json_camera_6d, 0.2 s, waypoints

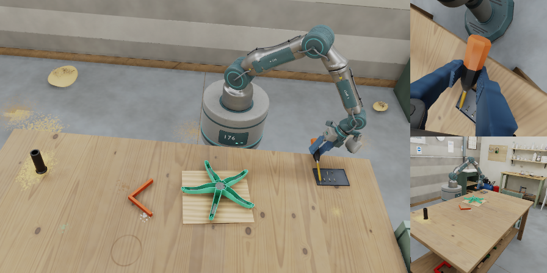R 526 76 1737, -48 61 63, 87 23 44, 31. Base. Camera 1283, 6 -71 -70
{"arm": {"position": [0.526, 0.076, 1.737], "rotation": [-0.123, -0.755, 0.644, 0.870, 0.231, 0.436], "gripper": 0.031}, "base": [0.000, 0.000, 0.000]}

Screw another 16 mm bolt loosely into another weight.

{"arm": {"position": [0.527, 0.066, 1.735], "rotation": [-0.126, -0.759, 0.638, 0.869, 0.227, 0.441], "gripper": 0.022}, "base": [0.000, 0.001, 0.000]}
